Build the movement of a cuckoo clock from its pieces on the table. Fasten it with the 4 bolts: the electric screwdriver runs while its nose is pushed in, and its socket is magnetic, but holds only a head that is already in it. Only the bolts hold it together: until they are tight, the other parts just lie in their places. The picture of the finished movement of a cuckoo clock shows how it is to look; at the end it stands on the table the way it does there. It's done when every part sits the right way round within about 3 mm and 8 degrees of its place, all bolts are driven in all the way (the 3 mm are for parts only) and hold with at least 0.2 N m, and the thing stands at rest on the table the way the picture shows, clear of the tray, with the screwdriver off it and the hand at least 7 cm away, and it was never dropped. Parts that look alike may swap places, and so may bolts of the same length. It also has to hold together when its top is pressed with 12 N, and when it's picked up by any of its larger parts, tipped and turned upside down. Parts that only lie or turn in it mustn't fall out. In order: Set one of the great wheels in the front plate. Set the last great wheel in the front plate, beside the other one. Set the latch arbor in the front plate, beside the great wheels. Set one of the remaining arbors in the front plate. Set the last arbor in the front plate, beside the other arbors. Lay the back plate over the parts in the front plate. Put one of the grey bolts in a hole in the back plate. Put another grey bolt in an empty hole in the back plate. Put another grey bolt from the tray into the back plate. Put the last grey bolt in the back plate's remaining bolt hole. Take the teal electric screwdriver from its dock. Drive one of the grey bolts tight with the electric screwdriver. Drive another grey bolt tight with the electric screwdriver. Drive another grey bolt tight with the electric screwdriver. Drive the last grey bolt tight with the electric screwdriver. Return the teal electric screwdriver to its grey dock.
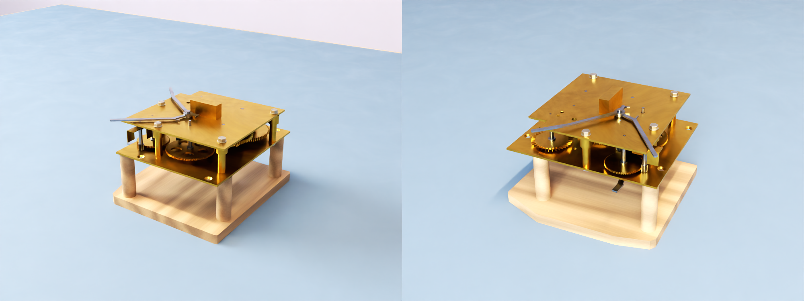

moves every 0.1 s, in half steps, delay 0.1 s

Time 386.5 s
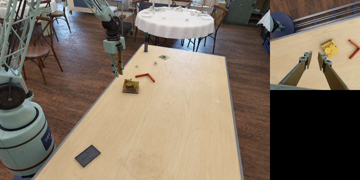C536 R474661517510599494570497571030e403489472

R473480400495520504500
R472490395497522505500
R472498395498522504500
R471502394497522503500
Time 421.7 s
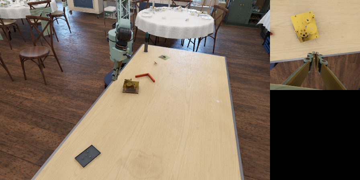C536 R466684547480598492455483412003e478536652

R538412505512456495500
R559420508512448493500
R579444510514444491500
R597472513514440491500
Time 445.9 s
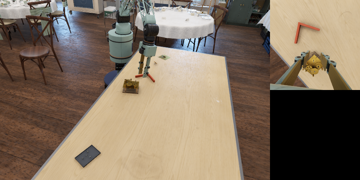C536 R520685558488599493550500413053e505533659

B506513500
B510522500
R501500502500500500500 B513531500
B517538500
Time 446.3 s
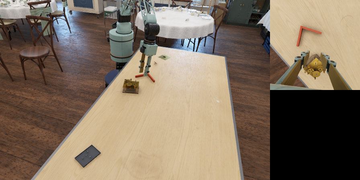C536 R523685567488599494550501413053e508534667

B521544500
B522550501
B524554501
B527558500
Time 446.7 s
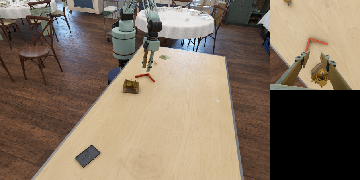C536 R531685589488599494550500413053e516534689

B528561500
B528563500
B528563501
B528562501
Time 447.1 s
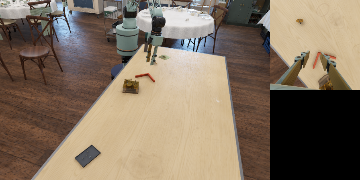C536 R541685618488599493550500414053e526534718

B528560501
B527557500
B524553500
B521548500
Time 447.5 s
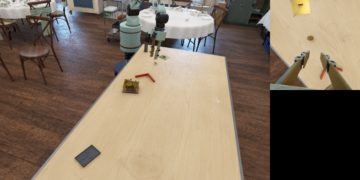C536 R551685644488599493550500414053e535534744

B519542500
B517535500
B513528500
B509521501
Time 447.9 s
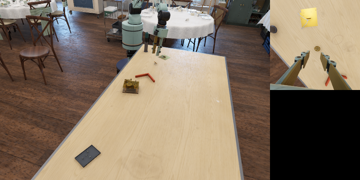C536 R557685661488599493550500414053e541533761

B505512500
hold
hold
hold
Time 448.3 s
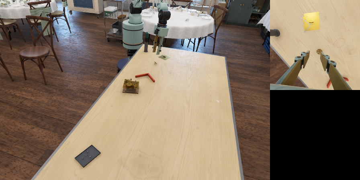C536 R558685663488599493550500414053e542533764

hold
hold
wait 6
R502502499
R514514491503496497500
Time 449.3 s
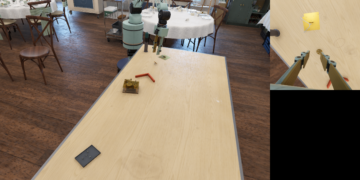C536 R558685664488599493550500414053e542534764

R528528484503492495500
R533534480505490493500
R531530482504490492500
R521520488
